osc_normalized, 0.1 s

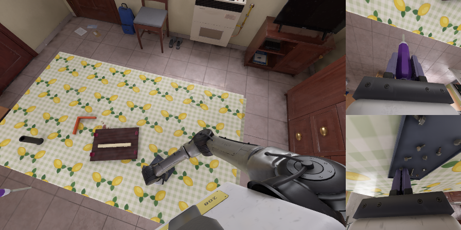R 174 49 21, -23 -30 -93, 79 -62 1, 2. L 455 678 329, 1 -1 -100, -63 -78 0, 29. Base. Camera 209 -27 875, 32 -17 -93, -48 -88 0

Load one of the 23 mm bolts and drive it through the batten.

[0.002, -0.001, 0.011, 0.000, 0.000, 0.000, 1.00, 0.000, -0.024, -0.001, 0.000, 0.000, 0.000, 1.00, 0.000, 0.000, 0.000]
